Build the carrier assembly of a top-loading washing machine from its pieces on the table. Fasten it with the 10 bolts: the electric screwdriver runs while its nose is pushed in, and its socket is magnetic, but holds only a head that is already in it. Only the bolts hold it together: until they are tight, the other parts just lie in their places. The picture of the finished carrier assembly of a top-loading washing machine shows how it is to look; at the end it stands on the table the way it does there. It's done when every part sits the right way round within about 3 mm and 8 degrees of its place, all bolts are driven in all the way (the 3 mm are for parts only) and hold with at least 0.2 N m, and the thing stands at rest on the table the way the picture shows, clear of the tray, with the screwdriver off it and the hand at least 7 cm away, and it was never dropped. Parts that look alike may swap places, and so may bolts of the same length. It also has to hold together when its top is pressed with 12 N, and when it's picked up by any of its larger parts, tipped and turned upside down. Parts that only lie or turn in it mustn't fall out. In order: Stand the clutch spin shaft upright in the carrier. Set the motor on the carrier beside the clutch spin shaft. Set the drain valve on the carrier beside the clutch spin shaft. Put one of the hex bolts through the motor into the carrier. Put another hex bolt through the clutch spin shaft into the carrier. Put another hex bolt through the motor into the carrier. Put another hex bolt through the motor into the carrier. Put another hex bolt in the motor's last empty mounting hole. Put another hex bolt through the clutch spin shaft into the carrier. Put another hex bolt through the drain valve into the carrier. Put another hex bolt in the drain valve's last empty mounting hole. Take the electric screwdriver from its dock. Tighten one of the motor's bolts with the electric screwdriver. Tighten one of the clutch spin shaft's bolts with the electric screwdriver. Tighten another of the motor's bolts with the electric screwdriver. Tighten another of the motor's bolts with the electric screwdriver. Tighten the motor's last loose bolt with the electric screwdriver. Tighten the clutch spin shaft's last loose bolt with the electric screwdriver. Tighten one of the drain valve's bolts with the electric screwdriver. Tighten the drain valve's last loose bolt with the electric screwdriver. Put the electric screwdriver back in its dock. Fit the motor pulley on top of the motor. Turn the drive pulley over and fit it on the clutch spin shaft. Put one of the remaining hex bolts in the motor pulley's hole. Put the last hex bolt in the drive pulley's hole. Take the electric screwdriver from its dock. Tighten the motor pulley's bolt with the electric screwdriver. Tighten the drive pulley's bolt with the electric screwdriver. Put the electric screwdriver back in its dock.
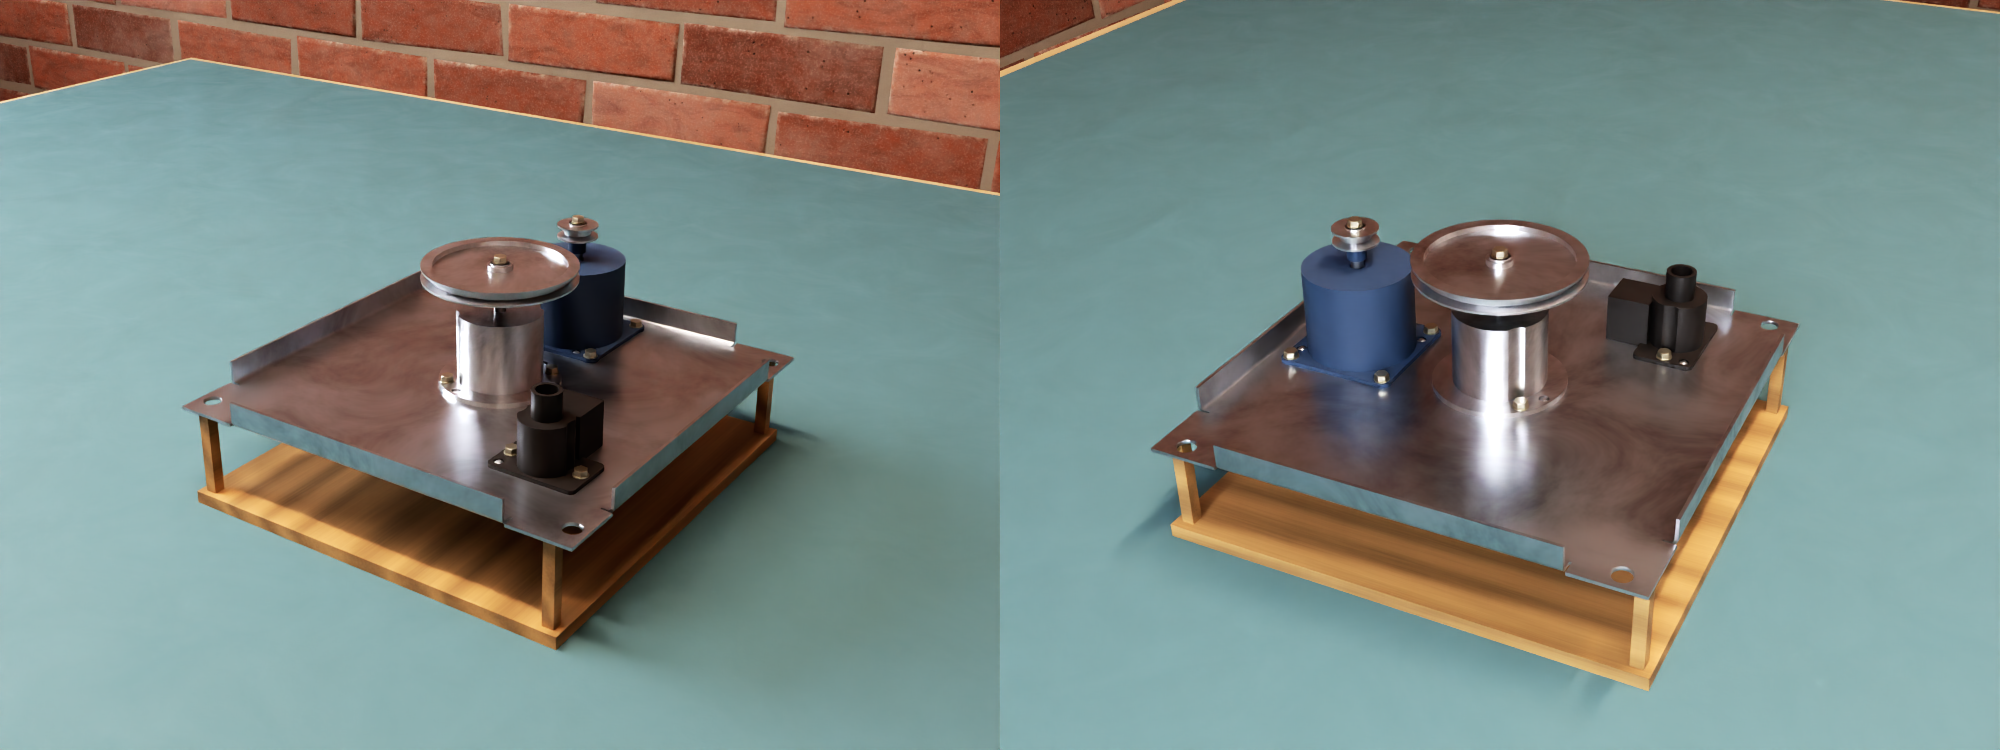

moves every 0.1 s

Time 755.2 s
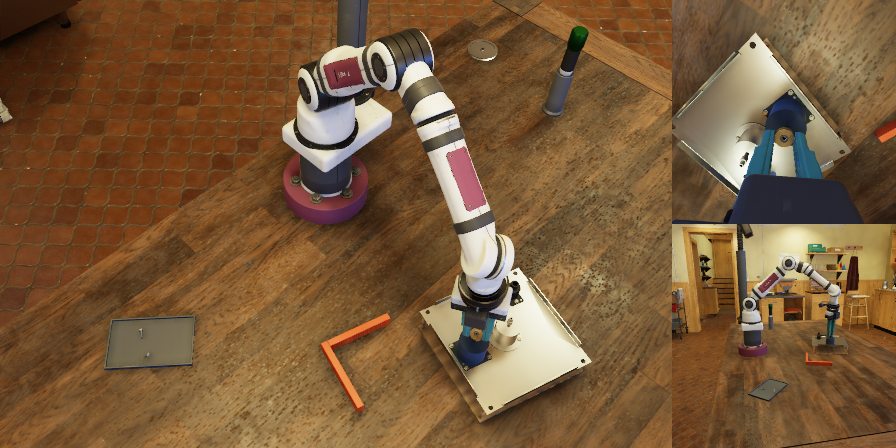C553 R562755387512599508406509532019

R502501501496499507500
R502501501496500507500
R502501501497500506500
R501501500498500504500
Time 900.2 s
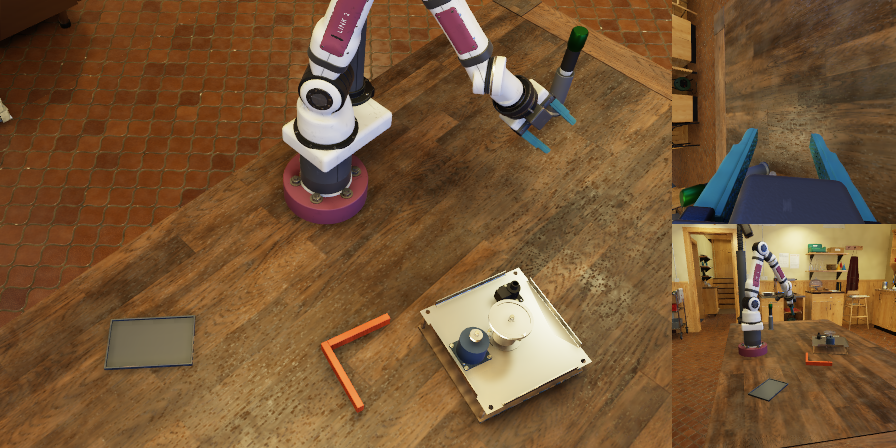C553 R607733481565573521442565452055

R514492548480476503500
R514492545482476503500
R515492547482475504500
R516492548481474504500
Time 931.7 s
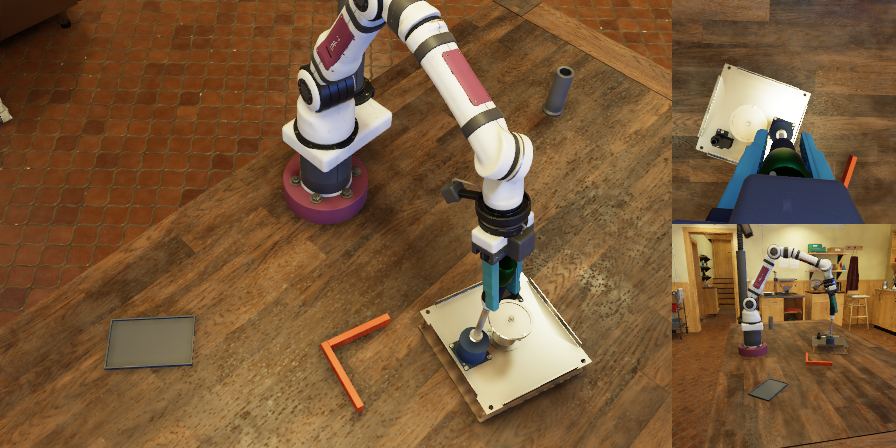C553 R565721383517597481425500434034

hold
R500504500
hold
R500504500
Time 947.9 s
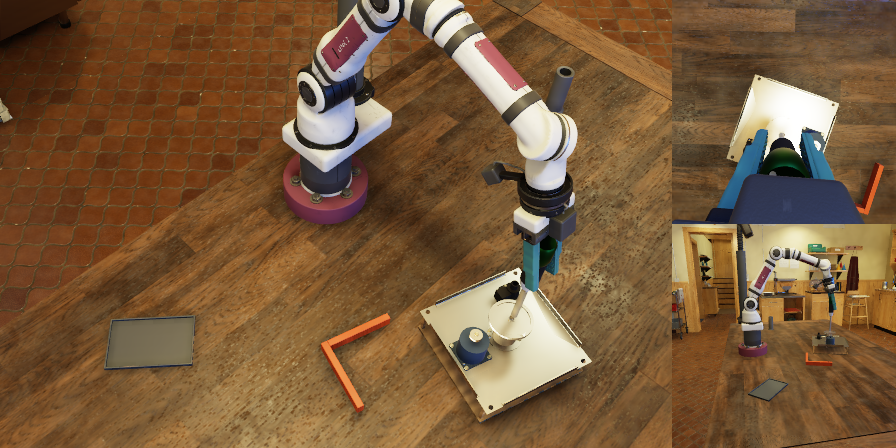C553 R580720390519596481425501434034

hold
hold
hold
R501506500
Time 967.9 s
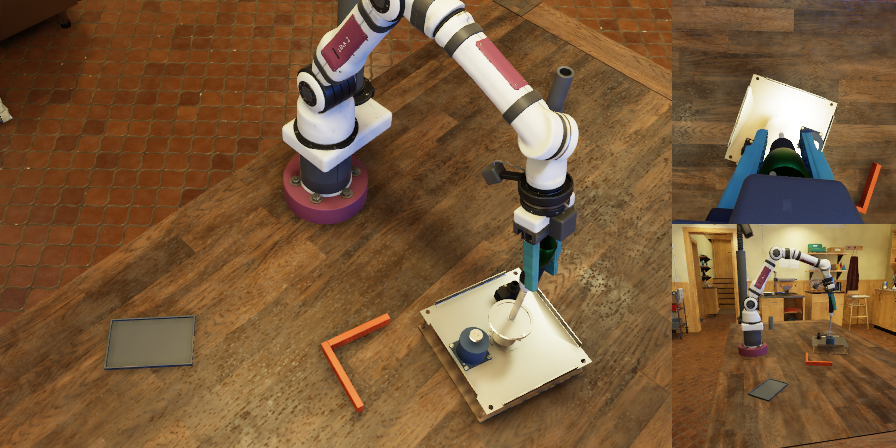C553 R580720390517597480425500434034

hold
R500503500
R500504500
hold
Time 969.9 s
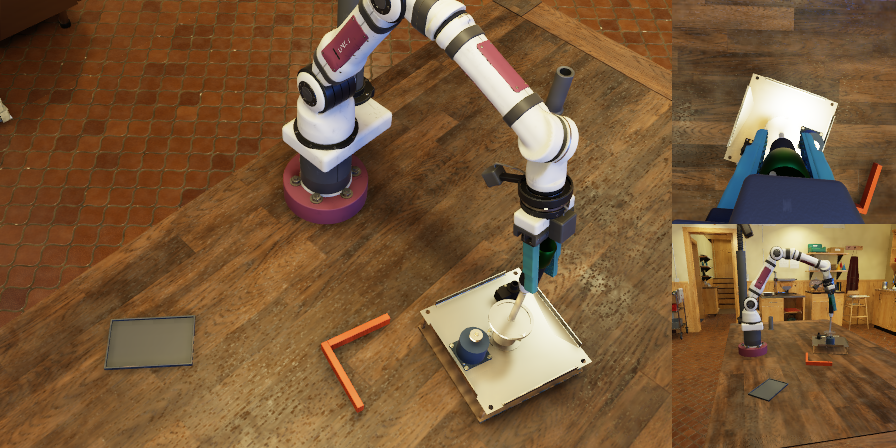C553 R580721390517597481425500434034

hold
hold
R501504500
hold
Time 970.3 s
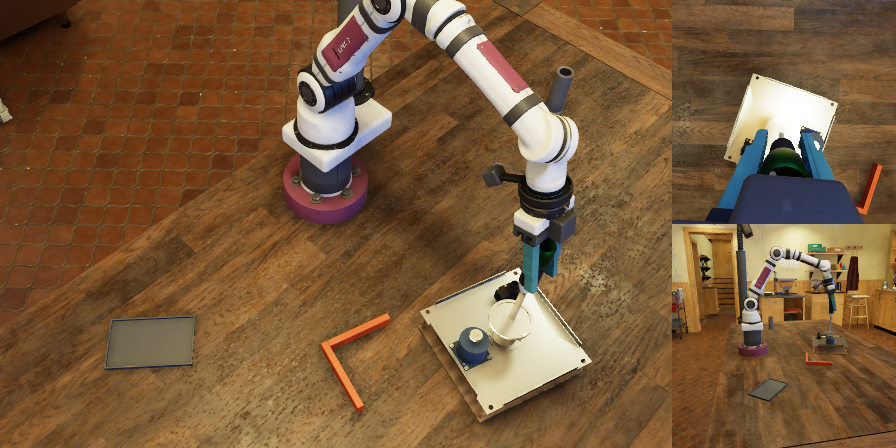C553 R580721390517597481425500434034

R500503500
R500503500
hold
R500504500
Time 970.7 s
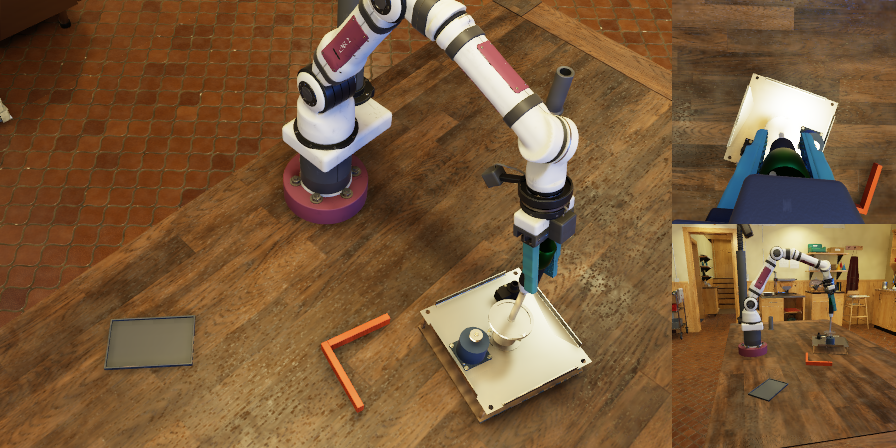C553 R580721390517597481425500434034

hold
hold
hold
hold
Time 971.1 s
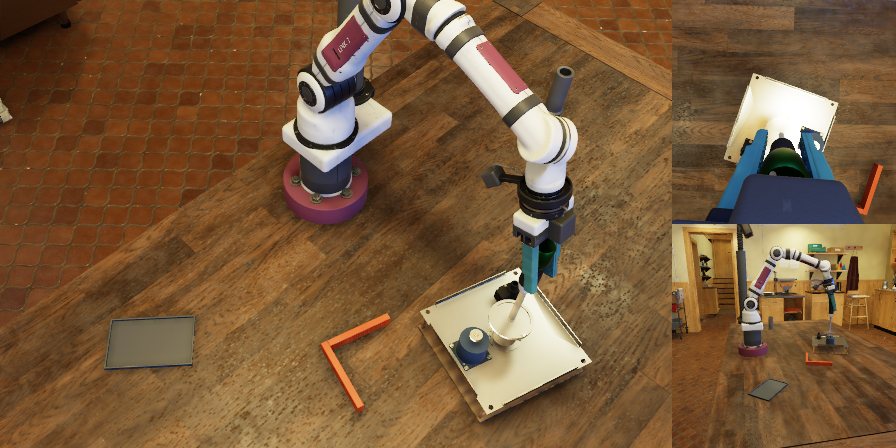C553 R580721390517597481425500434034

hold
R500504500
hold
R500504500
hold
R500504500
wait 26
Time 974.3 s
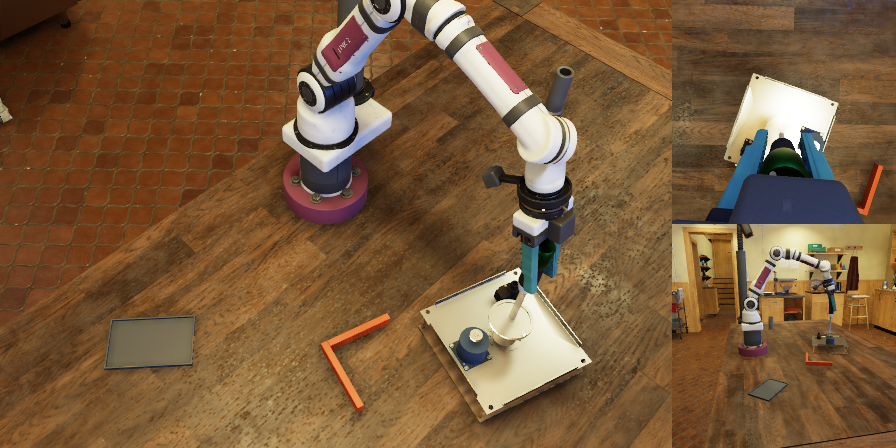C553 R580721390517597480425500434034

hold
hold
hold
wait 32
R500502500
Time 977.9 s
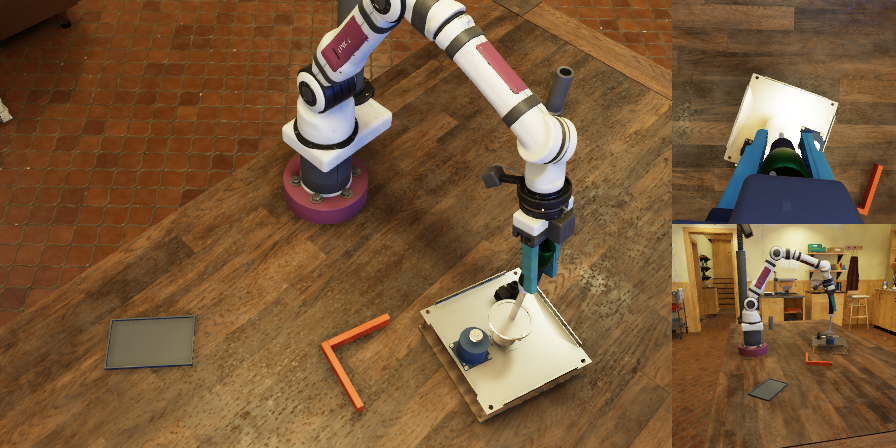C553 R580721390517597480425500434034

R500499500
R500495501
R501492505500499500500
R503489511501498500500
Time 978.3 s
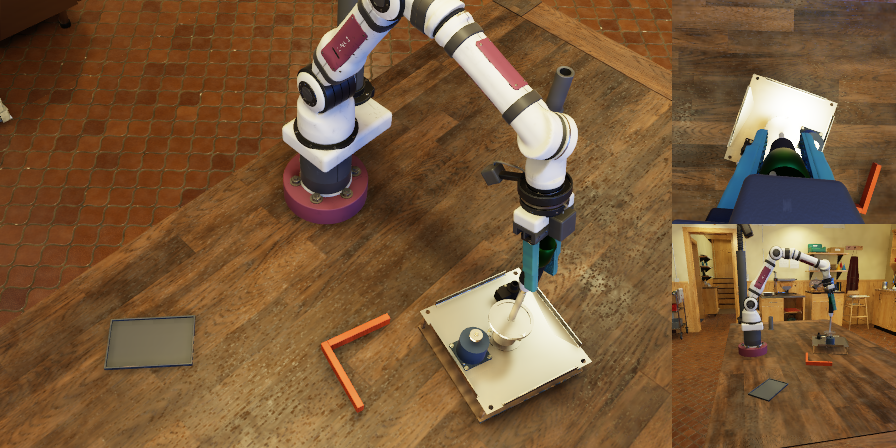C553 R580720391517596480425500434034

R506488520502496500500
R510490528501493501500
R513493537500491502500
R514497544501489501500
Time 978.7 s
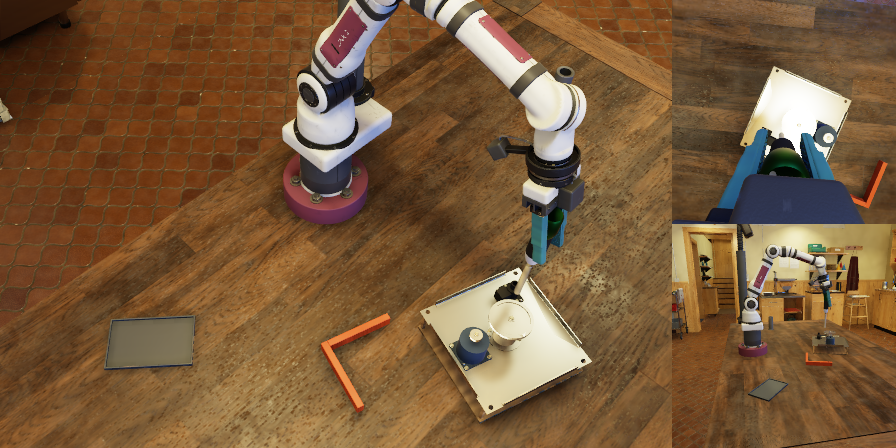C553 R583716400518597482430500429034

R515498549502488501500
R516499551502487501500
R517499551501487501500
R518499551501488501500
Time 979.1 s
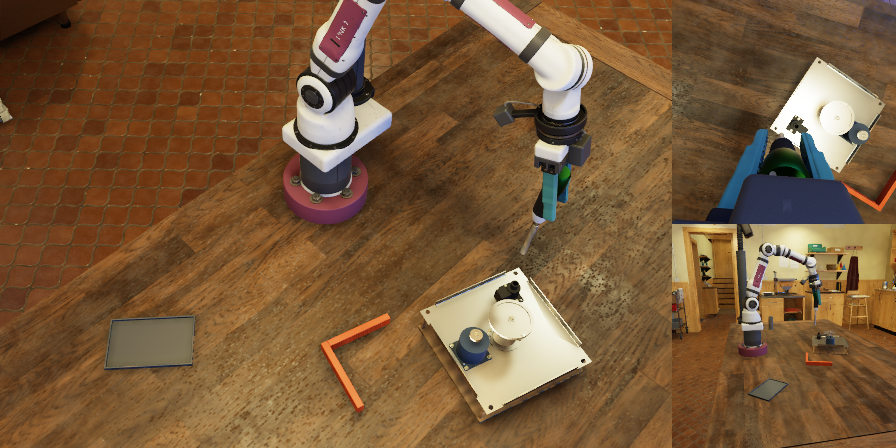C553 R591715423519597486445499416034

R518499551502488501500
R518499551502487501500
R518499551502487501500
R517499551502487500500
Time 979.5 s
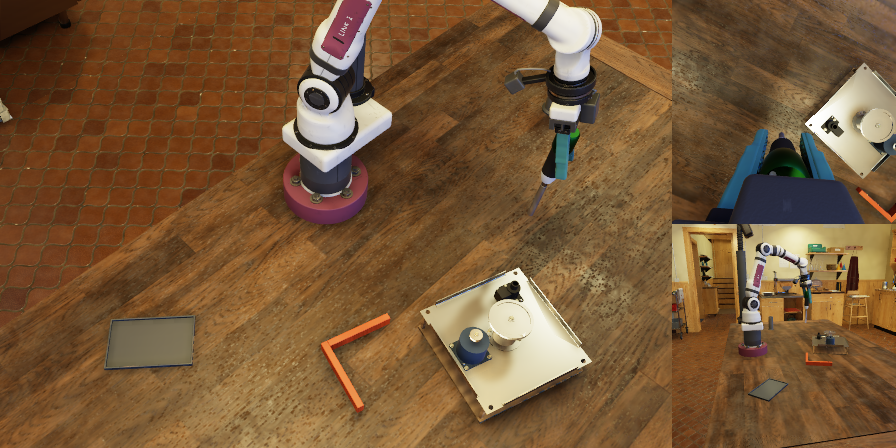C553 R598715444519598490461499408034

R516500551502488500500
R517500551501488500500
R518499552501487500500
R518499552502487500500
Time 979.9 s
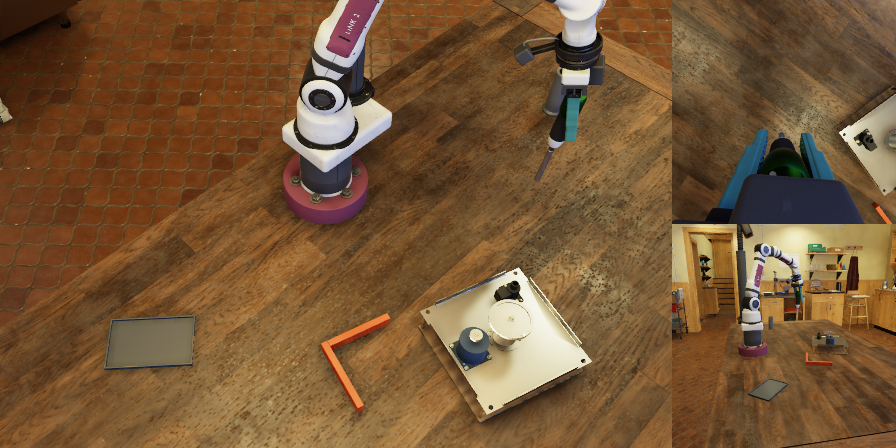C553 R605715466520598494477499403034

R518498551502487499500
R517498551501487499500
R516498551501487499500
R516498552502488499500
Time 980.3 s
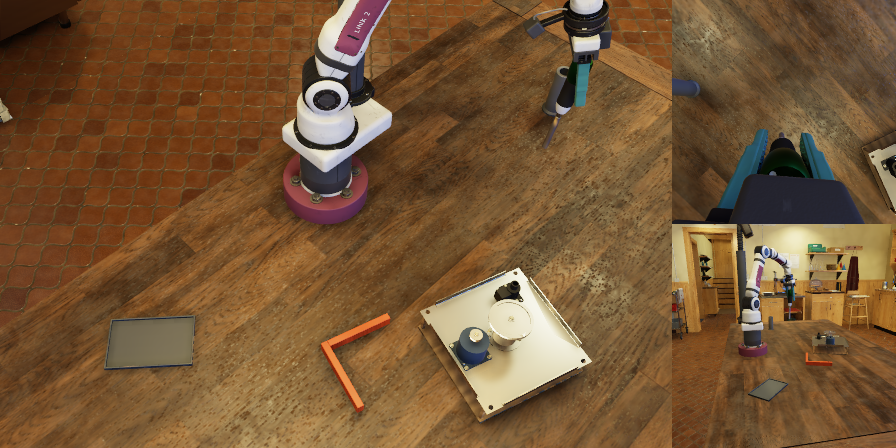C553 R611715484521598498493500400034

R517499553502488499500
R517499553501487499500
R518499553501487498500
R519499551501488498500
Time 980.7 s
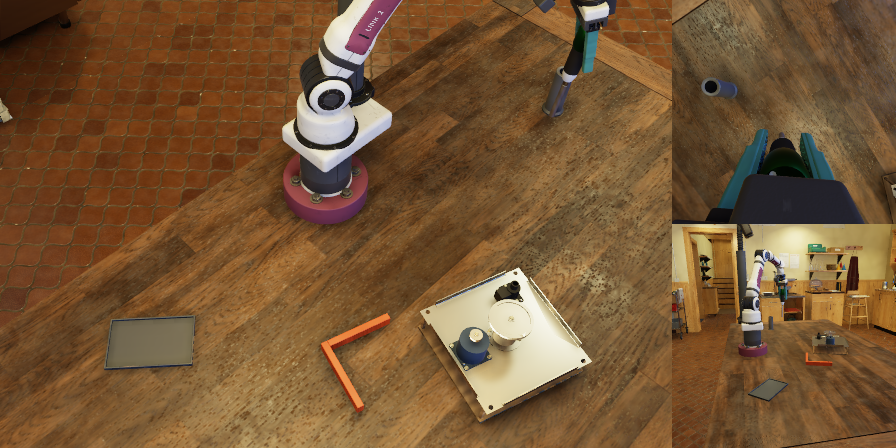C553 R618715506521598503511500401034

R519499550501488498500
R518499550501487498500
R518500549501487498500
R517501547501488498500
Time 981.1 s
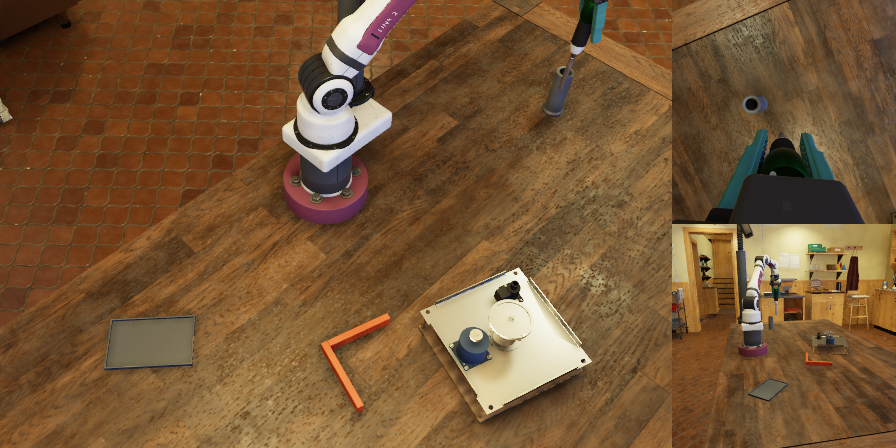C553 R626715530522597507531500405034

R515503542501490498500
R512504536501491498500
R509505527501493498500
R506505518501495499500
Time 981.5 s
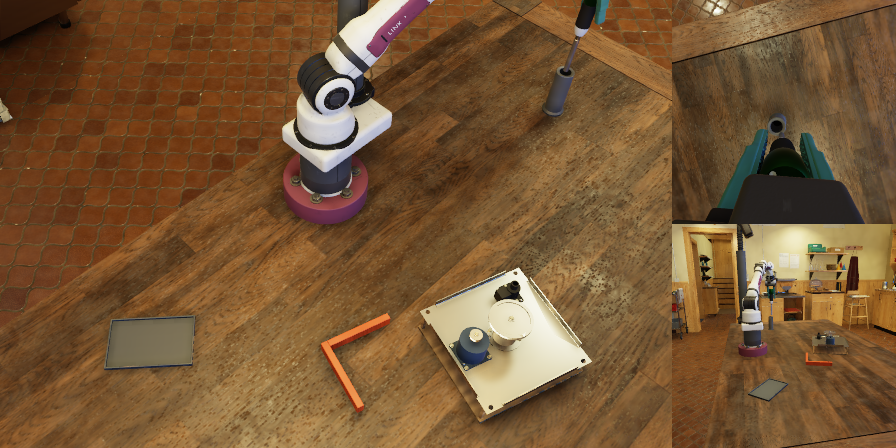C553 R630716545523597511542500409034

R504504509
R503504504
R501503501
hold
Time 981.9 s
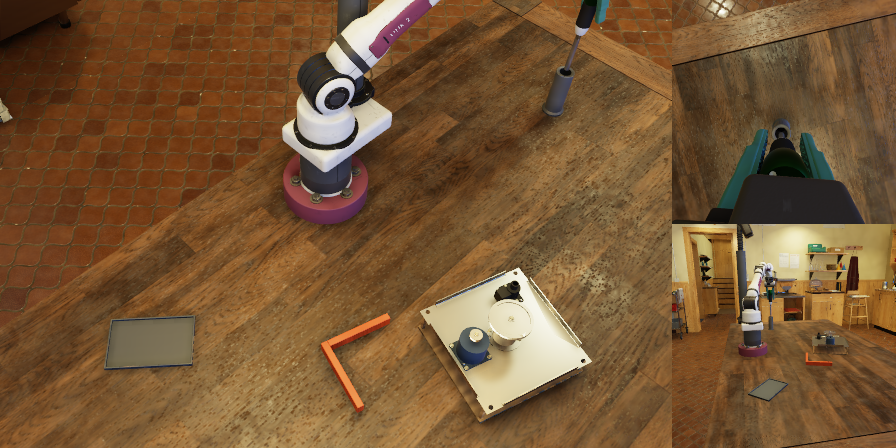C553 R632718547523597512544500410034

hold
hold
R500499500
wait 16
R500501500
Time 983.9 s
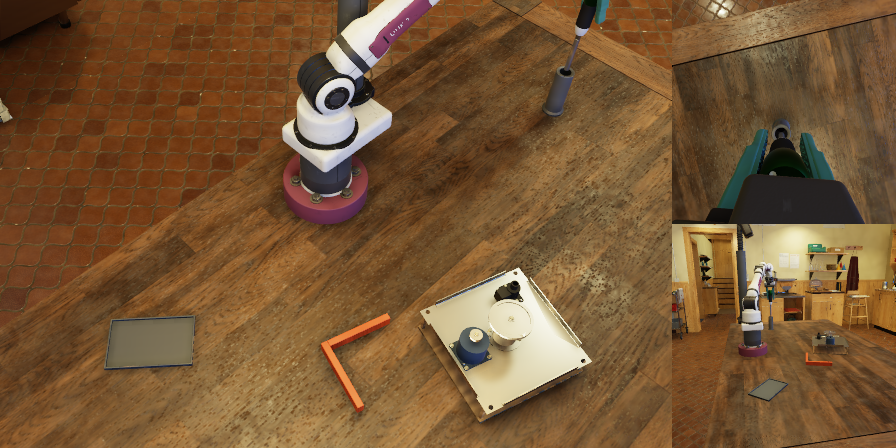C553 R632718547523597512544500410034

R499503500
R499507500
R499510501
R500514501
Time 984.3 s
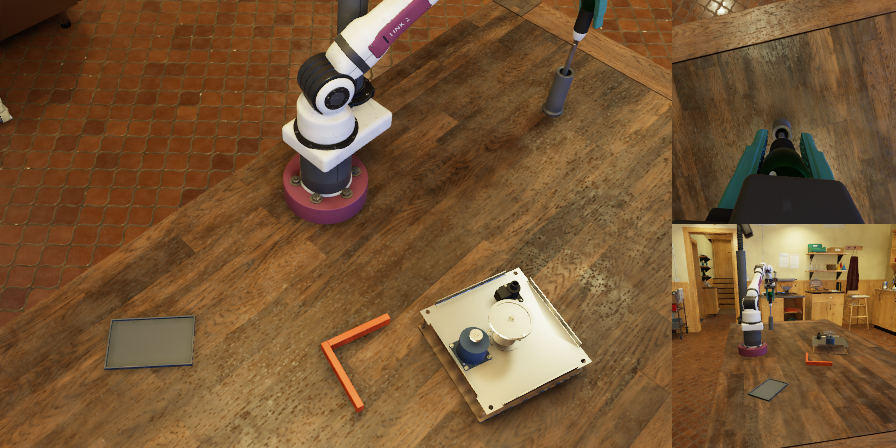C553 R632722548523597512544500410034

R500517500
R500523500
R499528500
R498531500
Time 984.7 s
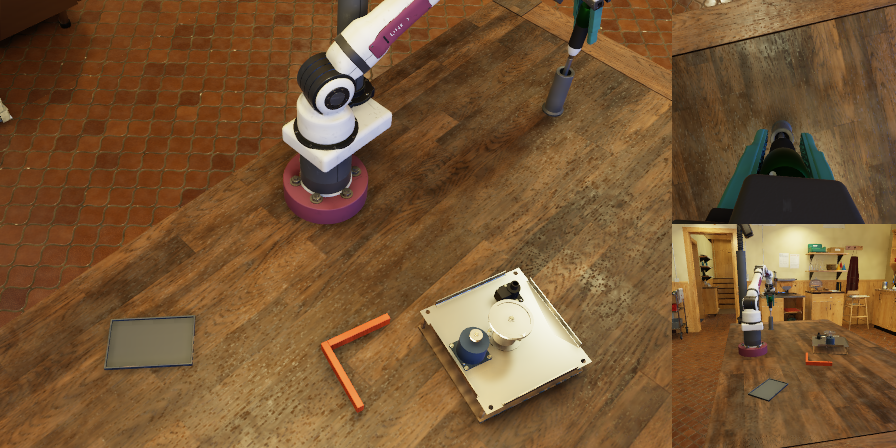C553 R632733548523597512544500410034

R498531500
R499527500
R500521500
R501514500
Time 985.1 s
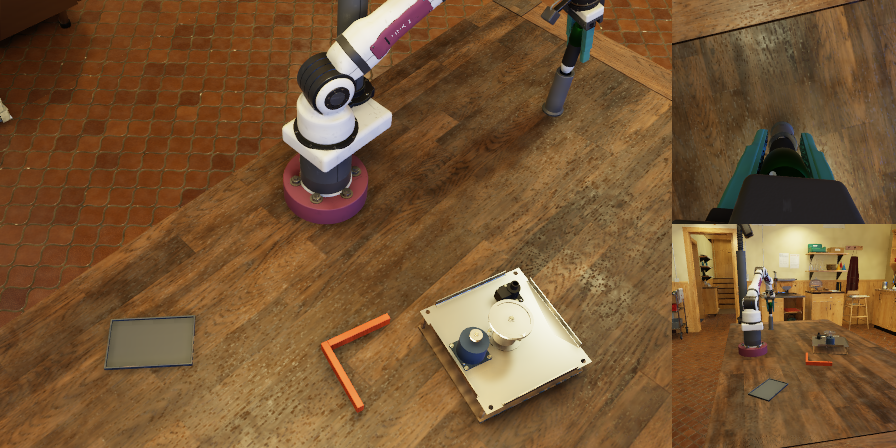C553 R631744548523597512544500410034

R501510499
R500506499
R500503500
hold
hold
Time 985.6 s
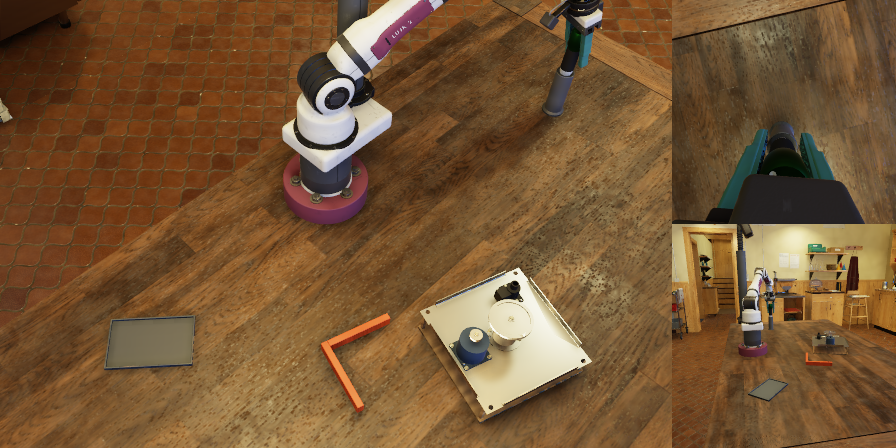C553 R631746548523597511544500410034

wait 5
R501501501500500499521
hold
hold
hold
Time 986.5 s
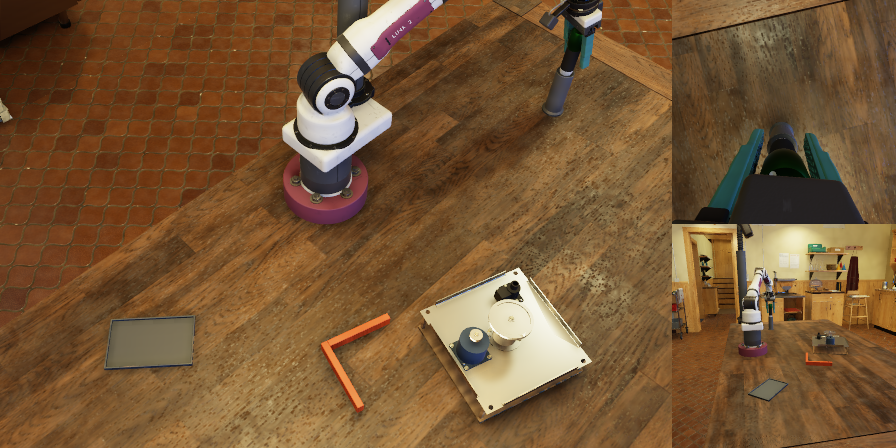C553 R632746548523597511544500410049

R500500500
hold
hold
R500499500
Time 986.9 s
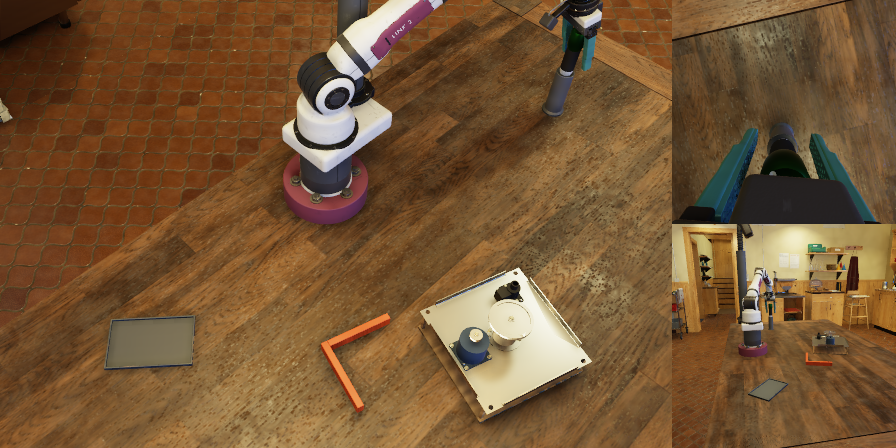C553 R632746548523597511544500410055

R499497499
R498492499
R497486498
R495479497
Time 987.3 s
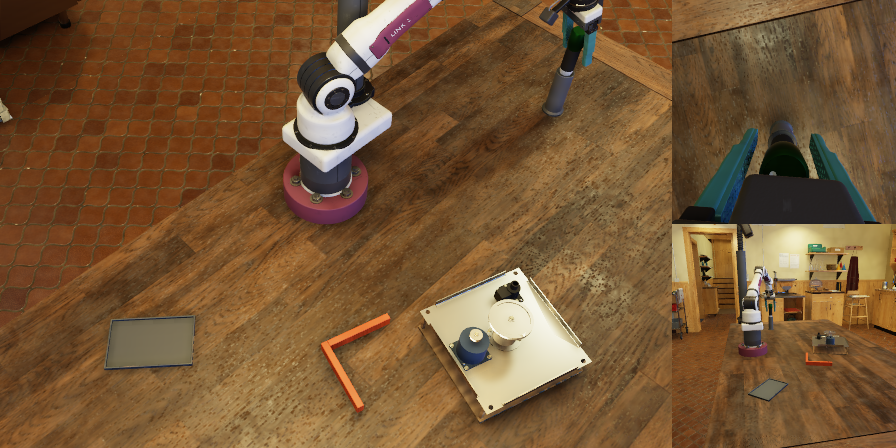C553 R631743547523597511544500410055

R494473496
R493468496
R492465496
R492467497
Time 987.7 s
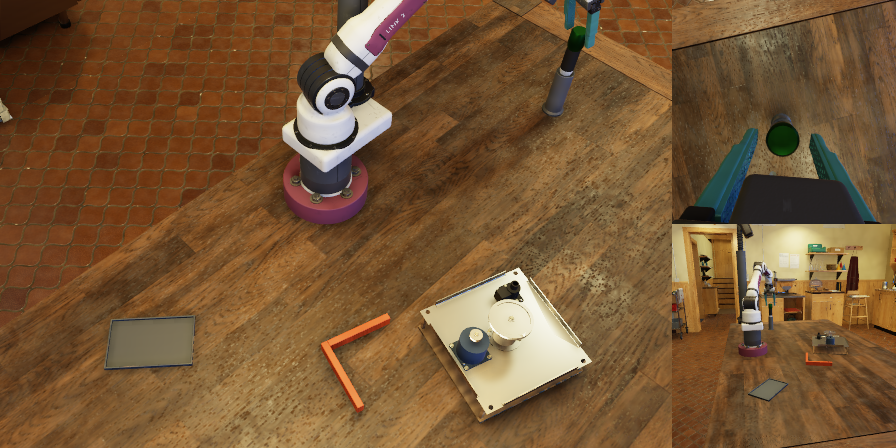C553 R628728545524596512544500410055

R493472498
R495479498
R496487498
R498493499
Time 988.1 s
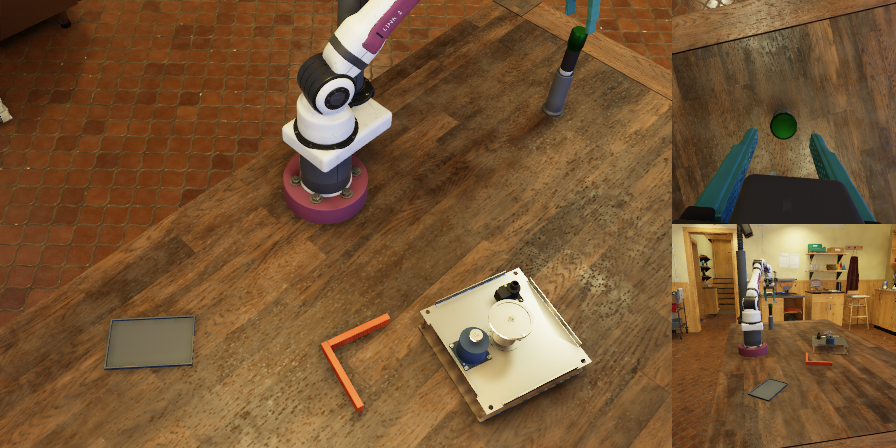C553 R625720545524596512544500410055

hold
hold
hold
hold
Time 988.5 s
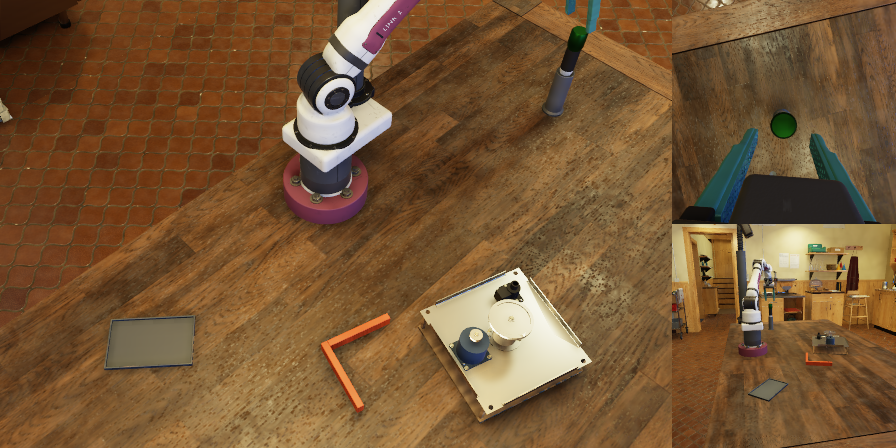C553 R625720545523597511544500410055

hold
hold
hold
hold
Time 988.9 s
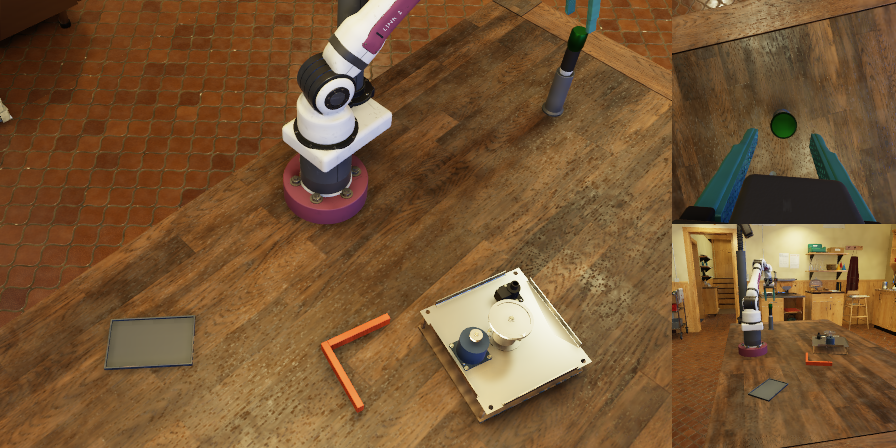C553 R625720545523597511544500410055

done
